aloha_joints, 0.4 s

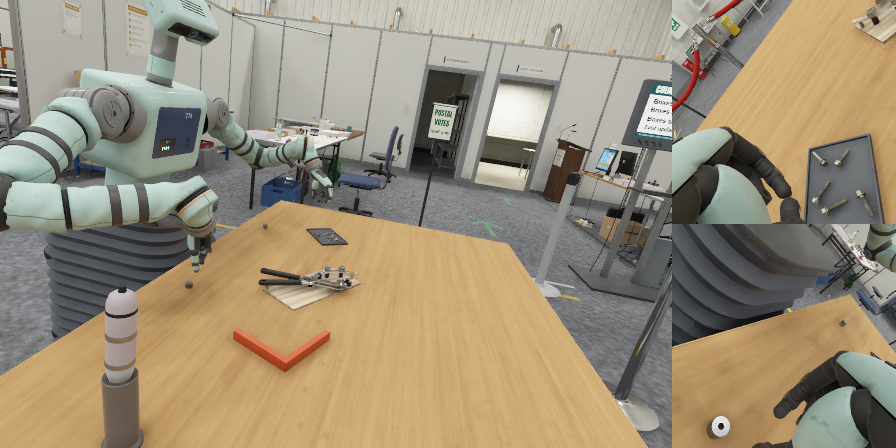R joints 19 68 -22 126 121 -87 -35, 320 -226 64, 0 0 -100, -23 97 0, 14, tips 13 21 105, 13 58 105, 6 37 62. L joints 19 57 -4 124 77 -92 51, 463 300 112, 0 0 -100, -97 25 0, 0, tips 15 -32 90, 15 -47 91, 6 -37 62. Torso joints 205. Base. Camera 739 -945 449, -16 94 -30, 97 21 14
[0.326, 1.003, -0.078, 2.173, 1.351, -1.610, 0.883, 0.00, 0.015, -0.032, 0.090, 0.015, -0.047, 0.091, 0.006, -0.037, 0.062, 0.337, 1.186, -0.388, 2.207, 2.119, -1.516, -0.606, 0.18, 0.013, 0.021, 0.105, 0.013, 0.058, 0.105, 0.006, 0.037, 0.062, 0.205, 0.000, 0.000, 0.000]

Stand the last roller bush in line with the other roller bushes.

[0.326, 1.003, -0.079, 2.173, 1.351, -1.610, 0.883, 0.00, 0.015, -0.031, 0.091, 0.016, -0.047, 0.091, 0.006, -0.037, 0.062, 0.338, 1.185, -0.388, 2.207, 2.120, -1.516, -0.605, 0.49, 0.013, 0.002, 0.105, 0.014, 0.078, 0.107, 0.004, 0.051, 0.091, 0.205, 0.000, 0.000, 0.000]
